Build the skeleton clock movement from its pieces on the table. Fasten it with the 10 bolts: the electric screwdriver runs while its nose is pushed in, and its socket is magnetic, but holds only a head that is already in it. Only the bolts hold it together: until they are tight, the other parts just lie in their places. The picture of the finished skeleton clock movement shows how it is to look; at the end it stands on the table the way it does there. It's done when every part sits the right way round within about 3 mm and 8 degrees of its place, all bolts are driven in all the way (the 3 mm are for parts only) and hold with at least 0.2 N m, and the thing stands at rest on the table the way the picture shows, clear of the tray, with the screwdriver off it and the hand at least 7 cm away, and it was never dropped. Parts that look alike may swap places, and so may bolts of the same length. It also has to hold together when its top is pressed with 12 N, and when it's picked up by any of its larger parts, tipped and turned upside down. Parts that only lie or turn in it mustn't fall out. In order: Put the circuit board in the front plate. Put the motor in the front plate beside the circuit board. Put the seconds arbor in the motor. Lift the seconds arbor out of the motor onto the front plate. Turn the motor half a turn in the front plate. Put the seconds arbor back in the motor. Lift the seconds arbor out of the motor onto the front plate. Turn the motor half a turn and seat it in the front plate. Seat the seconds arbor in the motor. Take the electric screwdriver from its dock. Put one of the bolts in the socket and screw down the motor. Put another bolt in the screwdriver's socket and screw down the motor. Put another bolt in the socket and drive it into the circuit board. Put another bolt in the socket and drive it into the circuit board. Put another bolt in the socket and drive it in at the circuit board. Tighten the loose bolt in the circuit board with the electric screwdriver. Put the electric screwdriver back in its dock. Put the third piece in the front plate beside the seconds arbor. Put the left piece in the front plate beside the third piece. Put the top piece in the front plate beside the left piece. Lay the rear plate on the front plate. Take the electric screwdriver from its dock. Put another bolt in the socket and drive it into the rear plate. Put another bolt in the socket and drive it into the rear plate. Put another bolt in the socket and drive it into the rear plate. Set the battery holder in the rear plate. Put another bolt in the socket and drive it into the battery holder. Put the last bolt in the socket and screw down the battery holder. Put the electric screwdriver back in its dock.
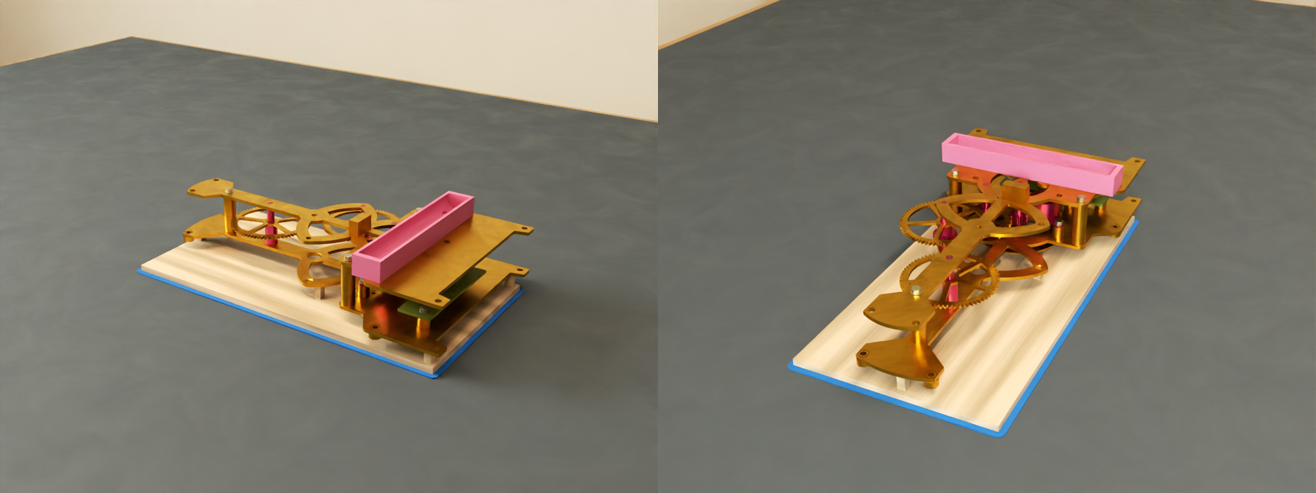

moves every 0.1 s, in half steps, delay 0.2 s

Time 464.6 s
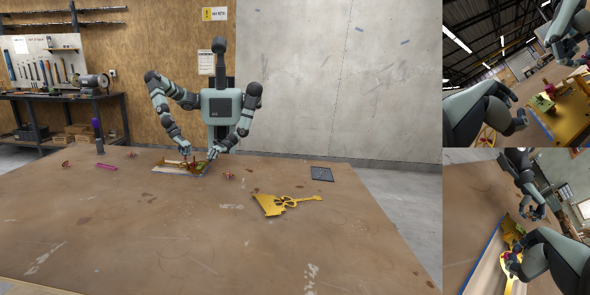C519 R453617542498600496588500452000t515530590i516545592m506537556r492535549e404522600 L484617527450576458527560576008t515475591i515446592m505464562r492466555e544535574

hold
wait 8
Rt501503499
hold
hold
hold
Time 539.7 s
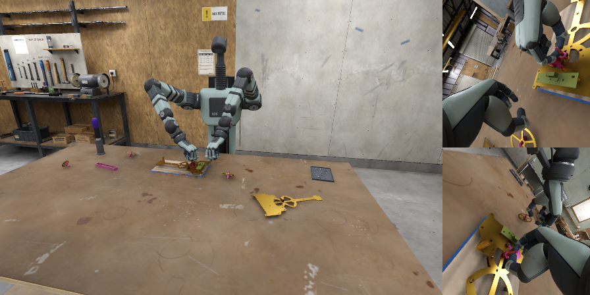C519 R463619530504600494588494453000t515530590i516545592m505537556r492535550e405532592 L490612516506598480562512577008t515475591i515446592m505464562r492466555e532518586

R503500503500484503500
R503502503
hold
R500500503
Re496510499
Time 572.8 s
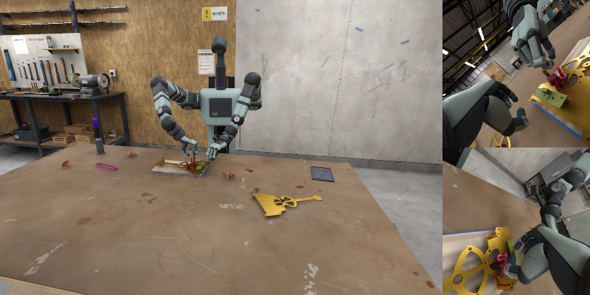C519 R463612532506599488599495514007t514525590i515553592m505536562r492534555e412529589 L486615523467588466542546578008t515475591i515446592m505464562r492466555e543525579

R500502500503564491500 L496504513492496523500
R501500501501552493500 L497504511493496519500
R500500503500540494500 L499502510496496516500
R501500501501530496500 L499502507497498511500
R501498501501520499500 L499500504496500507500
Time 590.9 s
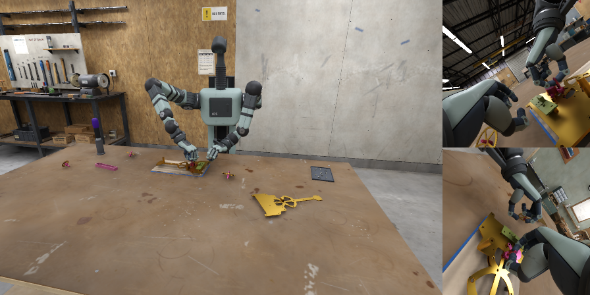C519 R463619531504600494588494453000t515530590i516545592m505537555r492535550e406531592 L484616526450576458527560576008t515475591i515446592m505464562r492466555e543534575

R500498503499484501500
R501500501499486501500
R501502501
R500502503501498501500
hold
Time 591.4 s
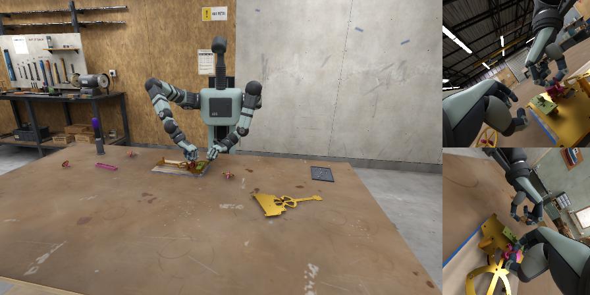C519 R463619531504600494592494460000t515530590i516545592m505537555r492535550e407531591 L484616526450576458527560576008t515475591i515446592m505464562r492466555e543534575

R500500503500500500500t500503499
hold
hold
Rt501503499
hold
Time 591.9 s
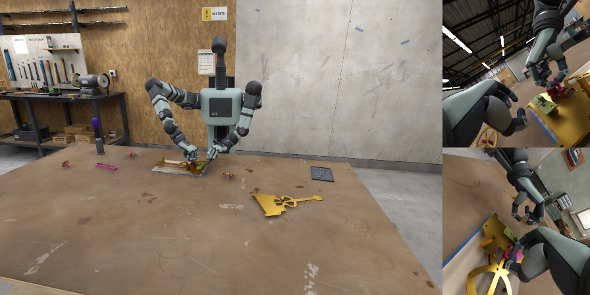C519 R463619531504600494592494461000t515530591i516545592m505537555r492535550e407531591 L484616526450576458527560576008t515475591i515446592m505464562r492466555e543534575

hold
hold
R501498501
hold
hold
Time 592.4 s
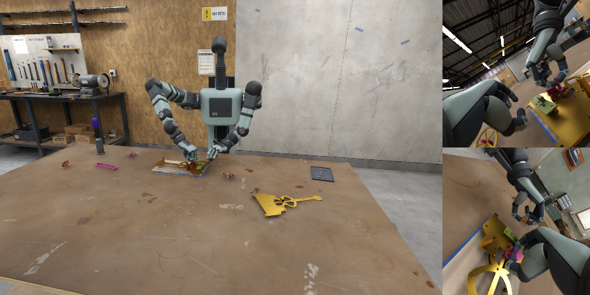C519 R462619531504600494592494461000t515530591i516545592m505537555r492535550e407531591 L484616526450576458527560576008t515475591i515446592m505464562r492466555e543534575

Rt500504498
hold
hold
hold
hold
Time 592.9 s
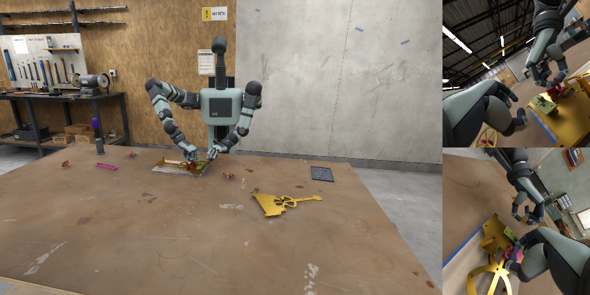C519 R463619531504600494592494461000t515530590i516545592m505537555r492535550e407531591 L484616526450576458527560576008t515475591i515446592m505464562r492466555e543534575

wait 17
Rt501503499
hold
hold
hold
hold
hold
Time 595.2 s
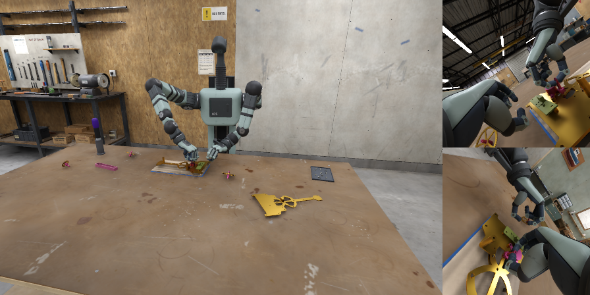C519 R463619531504600494592494461000t515530591i516545592m505537555r492535550e407531591 L484616526450576458527560576008t515475591i515446592m505464562r492466555e543534575

R501498501501500501500
R501498499
R503500500503500503500
R504500501504500501500
R503500500504500501500
R503498500504500501500
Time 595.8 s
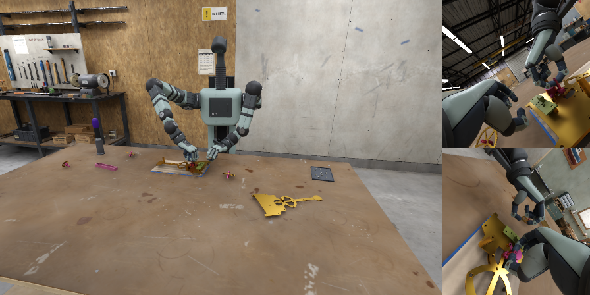C519 R463620530503600497592496460000t515530591i516545592m505537555r492535550e408531590 L484616526450576458527560576008t515475591i515446592m505464562r492466555e543534575

R503498500504500501500
R501498501504500501500
hold
hold
Rt500504498
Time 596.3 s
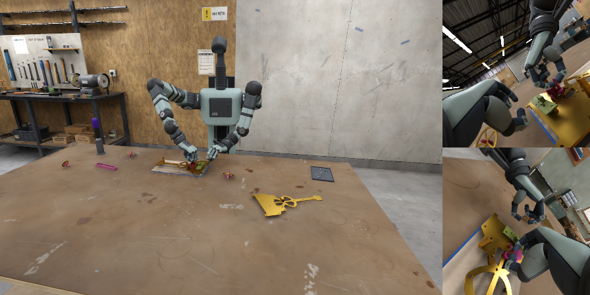C519 R463620530502600500592499460000t515530591i516545592m505537555r492535550e410531589 L484616526450576458527560576008t515475591i515446592m505464562r492466555e543534575

hold
hold
hold
hold
hold
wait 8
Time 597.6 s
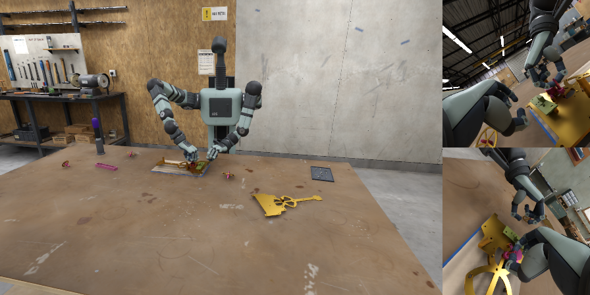C519 R463620530502600500592499460000t515530591i516545592m505537555r492535550e410531589 L484616526450576458527560576008t515475591i515446592m505464562r492466555e543534575

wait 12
Rt501504498
hold
hold
hold
hold
hold
hold
R501500501
R501502501501500501500
R501504501
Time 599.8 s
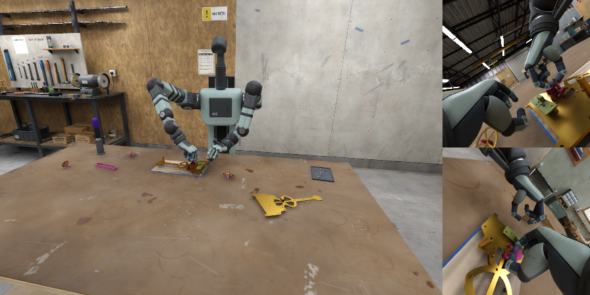C519 R463620530502600500592499460000t515530590i516545592m505537555r492535550e410531589 L484616526450576458527560576008t515475591i515446592m505464562r492466555e543534575

R500502503501500501500
hold
hold
hold
hold
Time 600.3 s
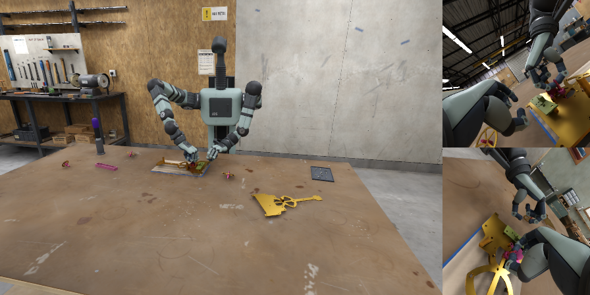C519 R463620530501600501592500460000t515530590i516545592m505537555r492535550e410531589 L484616526450576458527560576008t515475591i515446592m505464562r492466555e543534575

hold
hold
hold
hold
hold
hold
Rt500503499
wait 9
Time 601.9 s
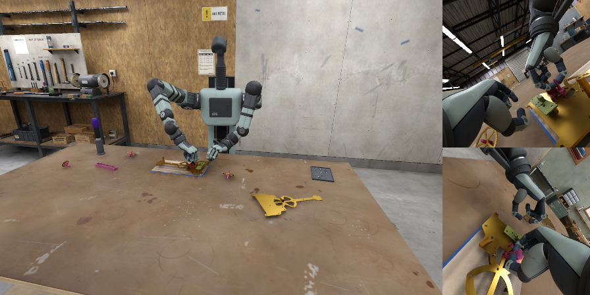C519 R463620530501600501592500460000t515530590i516545592m505537555r492535550e410531589 L484616526450576458527560576008t515475591i515446592m505464562r492466555e543534575

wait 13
Ri500497498
Rt500501500i500499500
Rt500499500i500501500
hold
Rt500499500i500501500
Rt500499500i500501500
Rt500497500i500504500
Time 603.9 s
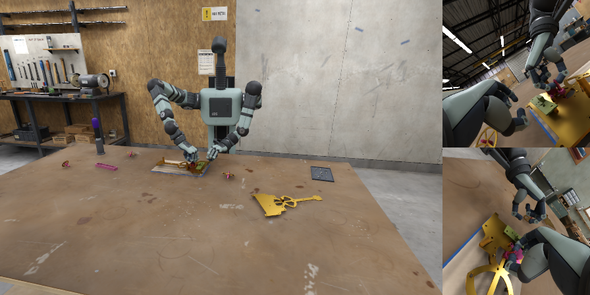C519 R463620530501600501592500460001t515528591i516546592m505537555r492535550e410531589 L484616526450576458527560576008t515475591i515446592m505464562r492466555e543534575

Rt500495500i500505500
Rt500497500i499505500
Rt500499500
Rt501502500i500502500
Rt500502500
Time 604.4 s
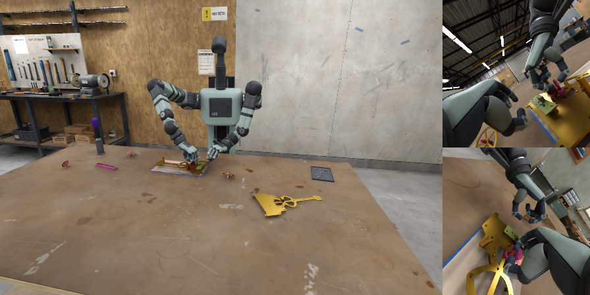C519 R463620530501600501592500460007t515525591i515552592m505537555r492535550e410531589 L484616526450576458527560576008t515475591i515446592m505464562r492466555e543534575

hold
Ri500499500
R501498501
hold
R501490501i500501500m500500502r500499501e497504500
R503478503m500499504r500499503
R503462503i499501500m500500504r500499504
R500450503m500500504r500499504
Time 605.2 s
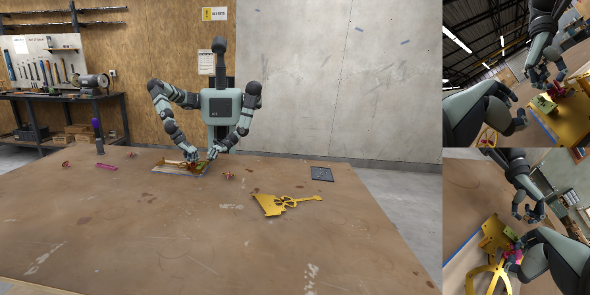C519 R463618530501600502592500460006t515527591i516552592m505537557r492535551e409531589 L484616526450576458527560576008t515475591i515446592m505464562r492466555e543534575

R500450503m500500503
R501462501
R503476500r500500501
Rm500500501
hold
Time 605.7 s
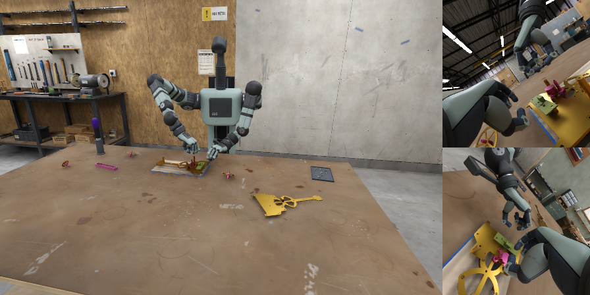C519 R463608530501600501592500460006t515527591i515552592m505537562r492534555e409525593 L484616526450576458527560576008t515475591i515446592m505464562r492466555e543534575

hold
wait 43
L509496503501498499500
R500494503 L524488507504498496500
R500492503 L545476510507500493500
R503490503 L567466514511500488500
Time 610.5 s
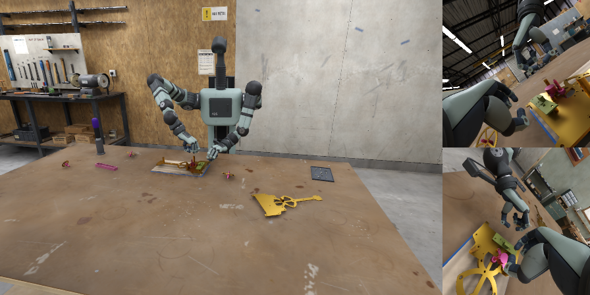C519 R463608530501600502592500460006t515527591i515552592m505537562r492534555e409525593 L485616526451576459527559576008t515475591i515446592m505464562r492466555e545532575

R504488501 L581460517514498486500
R504488501 L588458518515498484500
R501488501 L589458517517498483500
R499488501 L594458518517498483500
R499488501 L594458521517498483500
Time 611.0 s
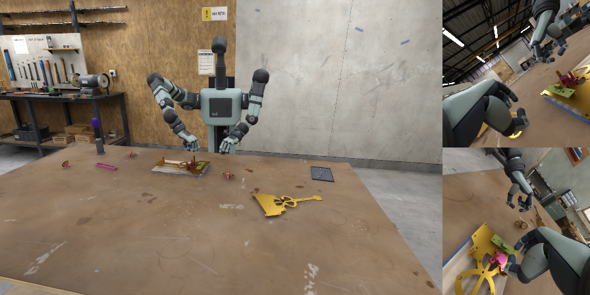C519 R463605530501600502592500460006t515527591i515552592m505537562r492534555e409524593 L505607530461586467533546583008t515475591i515446592m505464562r492466555e556513586

R500488503 L594458521517498483500
R501486501 L595456519515498481500
R500486503 L595456519514498483500
R500486503 L598454519515498484500
R501486501 L595454519517498483500
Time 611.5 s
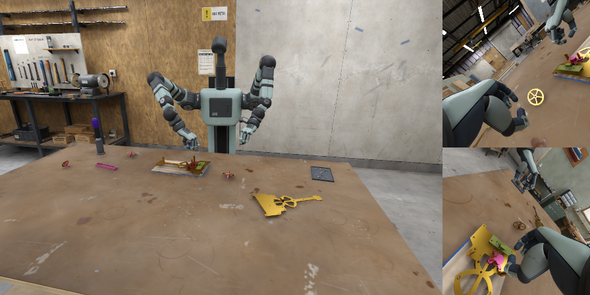C519 R463602530501600501592500460006t515527591i515552592m505537562r492534555e409523595 L531596535477595480537528589008t515475591i515446592m505464562r492466555e566499604

R501488501 L592454519515498481500
R500488503 L592460519515498481500
R500488503 L585464518515498484500
R500490503 L570472514512498487500
R499494501 L554478510510498490500
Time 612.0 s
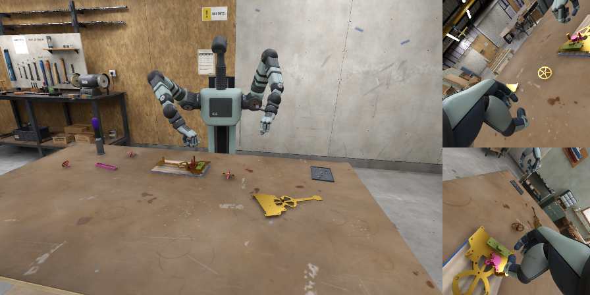C519 R463599530501600501592500460006t515527591i515552592m505537562r492534555e409521596 L557585540493600493538509592008t515475591i515446592m505464562r492466555e569493619

R499496501 L537482508507498493500
R499496501 L523486505506500494500
hold
L503498503
hold
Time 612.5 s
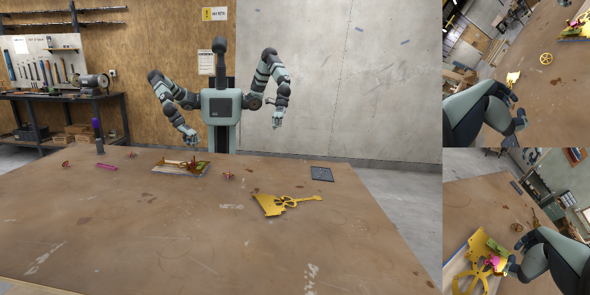C519 R463598530501600501592500460006t515527591i515552592m505537562r492534555e409521596 L568580542500600501537499593008t515475591i515446592m505464562r492466555e569492622

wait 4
B499499500
B496495500
B492488500
B487480500
B482472499
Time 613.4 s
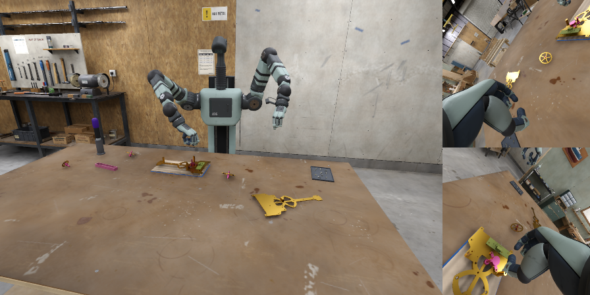C519 R461598531500600502592500460006t515527591i515552592m505537562r492534555e407521598 L567580543500600501537499593008t515475591i515446592m505464562r492466555e567492623

B477466499
B473460499
B470455500
B468451500
B465448499
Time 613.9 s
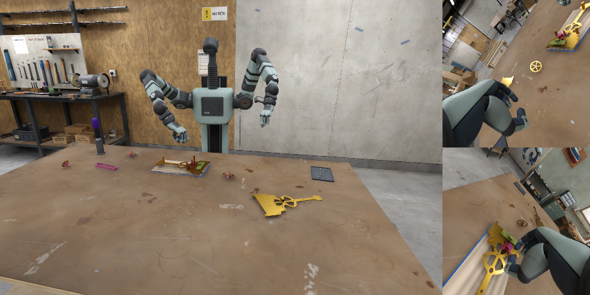C519 R444598544501600501592500460006t515527591i515552592m505537562r492534555e388521611 L550580555500600501538499593008t515475591i515446592m505464562r492466555e548492637

B463445499
L497498503 B462442499
B461441499
B461442499
B461442499
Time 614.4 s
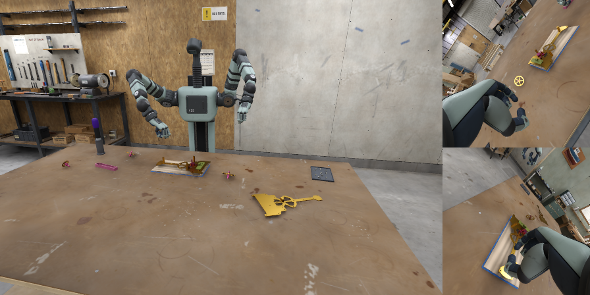C519 R415598564501600501592500460006t515527591i515552592m505537562r492534555e359521633 L521580576500600501538499593008t515475591i515446592m505464562r492466555e519492657

B463444499
B465448499
B468452499
B470456499
B474461500
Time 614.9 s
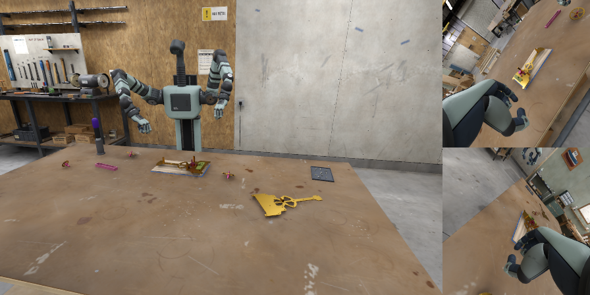C519 R382598587501600501591500459006t515527591i515552592m505537562r492534555e330521653 L488580598500600501538499592008t515475591i515446592m505464562r492466555e490492678

B478467500
B483473500
B487480499
B492488500
hold
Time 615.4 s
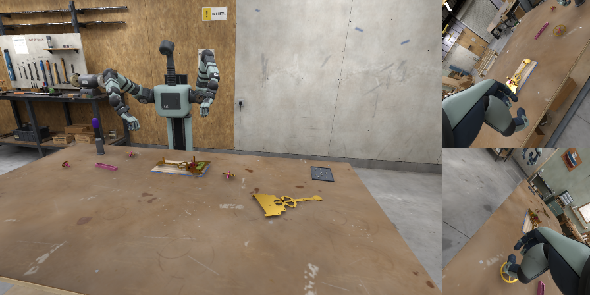C519 R366598599501600501591500459006t515527591i515552592m505537562r492534555e313521665 L472580609500600501538499592008t515475591i515446592m505464562r492466555e473492689

hold
hold
hold
hold
hold
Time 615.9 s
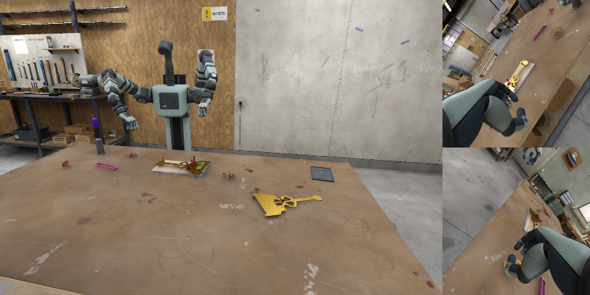C519 R366598599501600502591500460006t515527591i515552592m505537562r492534555e313521666 L471580610500600501538499592008t515475591i515446592m505464562r492466555e473492690

hold
hold
hold
hold
hold
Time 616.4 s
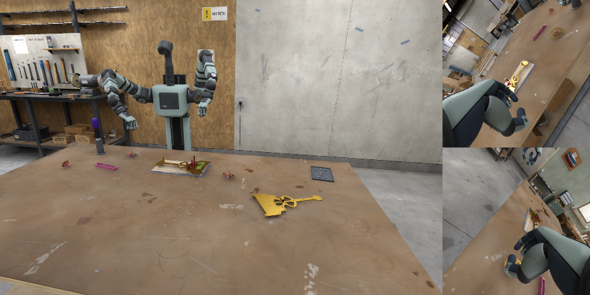C519 R365598600501600501591500459006t515527591i515552592m505537562r492534555e312521666 L471580611500600501538499592008t515475591i515446592m505464562r492466555e472492690

Rt500499502i500502503m500500502
Rt500491508i498511510m499499511r500499507
Rt500480513i498524513m498512530r499504527
Rt500469511i502528509m498539539r498530544
Rt499472504i503521502m499551528r497552537
Rt498483499i504512499m500541511r499549518
Ri503506499m500519501r500526502
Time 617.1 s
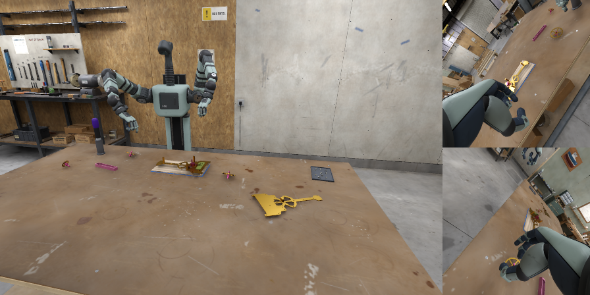C519 R365598600501600501591500459067t515497605i515583605m503569605r489559601e312521666 L471580611500600501538499592008t515475591i515446592m505464562r492466555e473492690

Rm500507499r500512498
Rm500502500
hold
hold
hold
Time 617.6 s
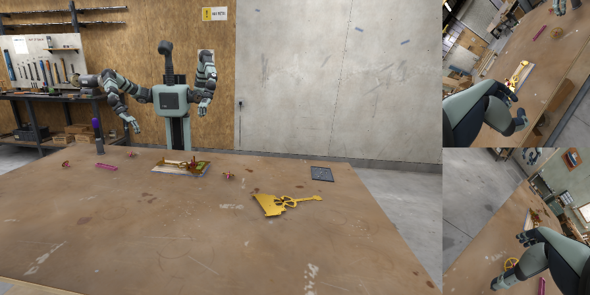C519 R365598600501600501591500459081t513490603i518589604m503590605r489590602e312521666 L471580611500600501538499592008t515475591i515446592m505464562r492466555e473492690

Rt500503501i500499500m500499500r500499500
R492498514493496499500i500497501m500496500r500496500
R478496532484490499500t500502501i500499501m500497500r500497500
R463496550473482496500m500497500
R452494567463476495500t500501500i500501500m500499500
R439494572455470495500
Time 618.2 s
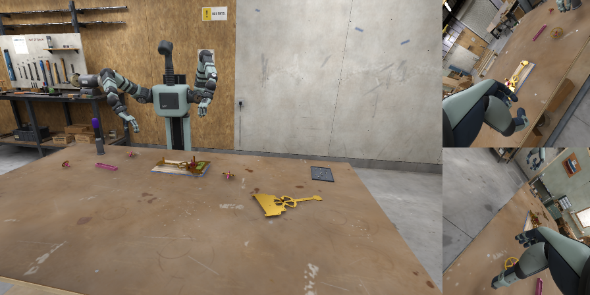C519 R360597607503599487595493469081t513492604i518586605m503586605r489587602e306520673 L471580611500600501538499592008t515475591i515446592m505464562r492466555e473492690

R431496569449466495500i500499500
R425496561448464494500
R422494550448464494500
R437496534456470497500i500503499
R462498516472480498500e481524537
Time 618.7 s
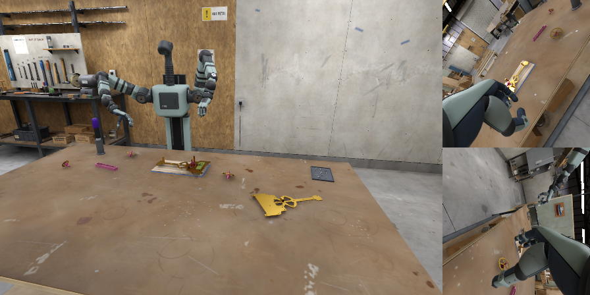C519 R343595621517584449598482503078t513493604i518582606m503586605r489587602e284530702 L471580611500600501538499592008t515475591i515446592m505464562r492466555e473492690

R473500505482486499500e521456495
R473498505484488499500e539428477
R472498509482488499500e525458485
R472496509480490498500
R462496505477486498500e496508496
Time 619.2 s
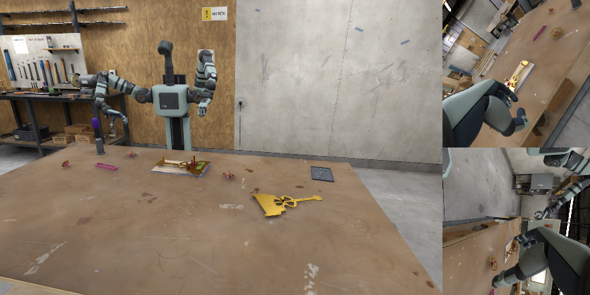C519 R334595623527571435596482521079t513493604i518583606m503586605r489587602e286524704 L471580610500600501538499592008t515475591i515446592m505464562r492466555e473492690

R441496498463474495500e491522483
R422498492450466494500e481550474
R415502485446464493500e471584472
R420504482450468494500
R442504483465480496500e477590486
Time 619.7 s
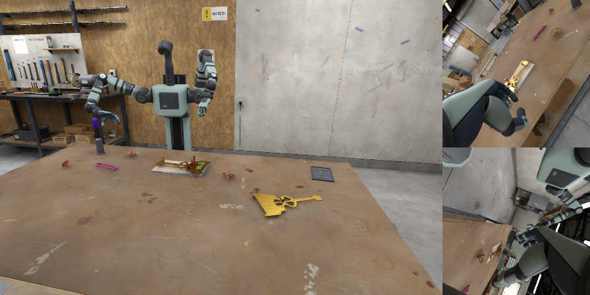C519 R316594621550540423585493552079t513493604i518583606m503586605r489587602e282535700 L471580611500600501538499592008t515475591i515446592m505464562r492466555e473492690

R467500485480488498500
R481498485487492499500
R481498485487492499500
R479500488487492499500
R477500486487492499500
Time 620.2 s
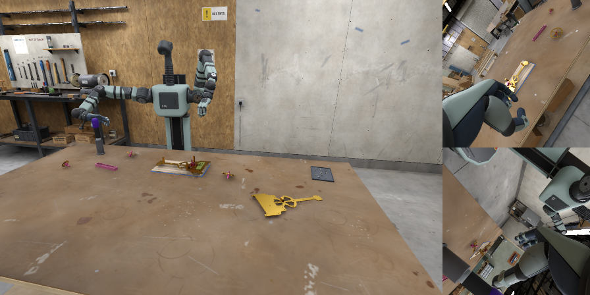C519 R308594617559526424579501562079t513493604i518583606m503586605r489587602e278553698 L471580611500600501538499592008t515475591i515446592m505464562r492466555e473492690

R477498483484492499500
R481496476484492499500
R488494466483490498500
R502496466486492497500
R516500471e515522467
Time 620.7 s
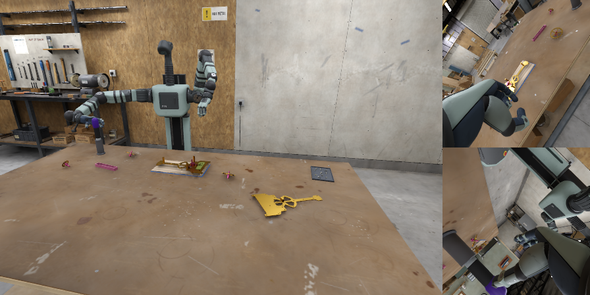C519 R302594610567513427573510568079t513493604i518583606m503586605r489587602e279564693 L471580611500600501538499592008t515475591i515446592m505464562r492466555e473492690

R518496484497500500500
R510496496
R504496501
hold
hold
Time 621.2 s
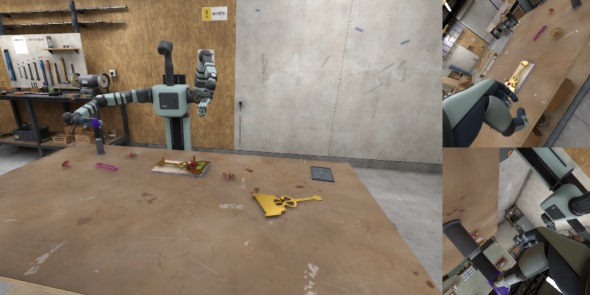C519 R304594607567512427572511568079t513493604i518583606m503586605r489587602e281567689 L471580611500600501538499592008t515475591i515446592m505464562r492466555e472492690

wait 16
R507498496
R518498481e514510474
R530500463
R543506447e533522443
R546506441
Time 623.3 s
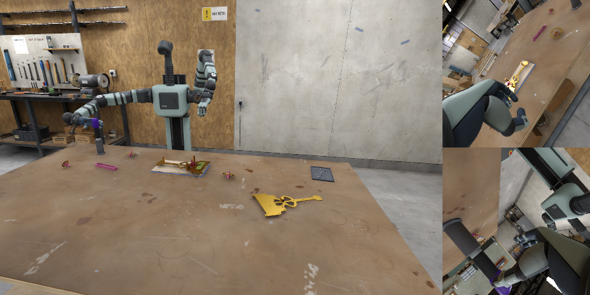C519 R307594603567512427572511568079t513493604i518583606m503586605r489587602e283568684 L471580611500600501538499592008t515475591i515446592m505464562r492466555e473491690

R540504447e543526441
R532500458
R523502470
R515498481e525512474
hold
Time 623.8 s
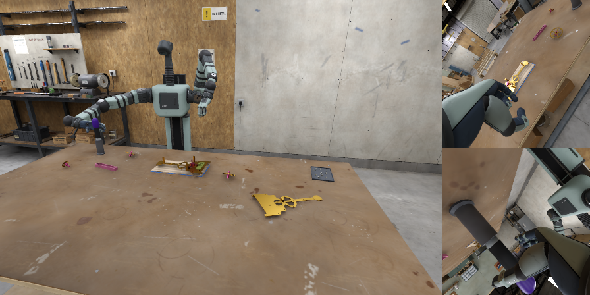C519 R316596590567512427572511568079t513493604i518583606m503586605r489587602e292573671 L471580611500600501538499592008t515475591i515446592m505464562r492466555e472492690

hold
hold
hold
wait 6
R506498500
R511500494
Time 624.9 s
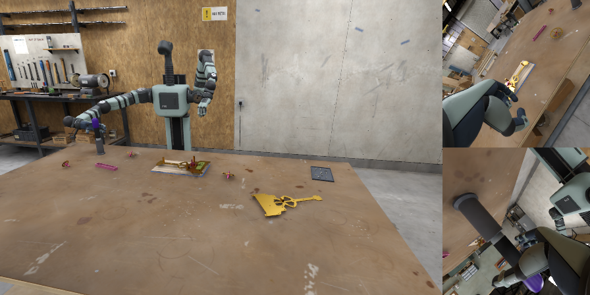C519 R317596588567512427572511568079t513493604i518583606m503586605r489587602e294574670 L471580611500600501538499592008t515475591i515446592m505464562r492466555e473492690

R520500488
R528502480
R532504475
R535506472
R531504474499500501500
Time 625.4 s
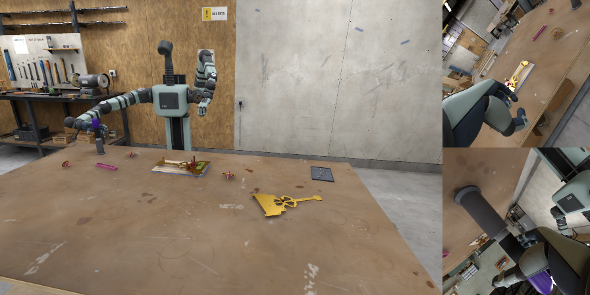C519 R322597583567512427572511568079t513493604i518583606m503586605r489587602e298575665 L471580611500600501538499592008t515475591i515446592m505464562r492466555e472492690

R524500481
R514496488
R507498496
R504498501
hold
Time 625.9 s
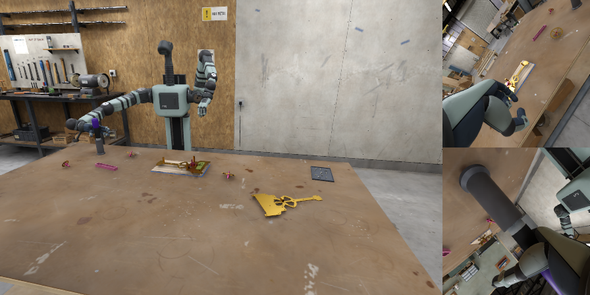C519 R327597578567512427572511568079t513493604i518583606m503586605r489587602e303576661 L471580611500600501538499592008t515475591i515446592m505464562r492466555e472492690

hold
Ri500503499
Rt503507502i500484501m500492500r500497500
Rt509523502i500457487m501466491r501480499
Rt513544494i499450462m501453471r502450480
Rt512549484i499472450m501460456r502451459
